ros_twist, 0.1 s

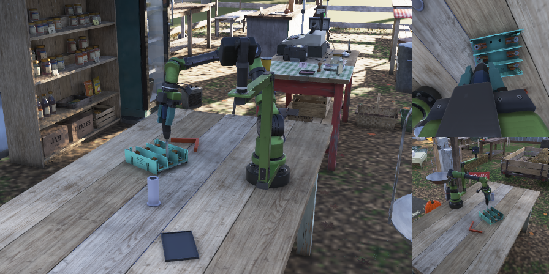R 420 29 198, 9 22 -97, 92 -40 0, 37. Camera -346 1702 771, 32 -89 -33, -94 -34 1

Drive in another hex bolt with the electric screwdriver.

twist: {linear: {x: -0.005, y: -0.003, z: 0.106}, angular: {x: 0.00, y: 0.00, z: 0.00}}
gripper: {position: 0.028}
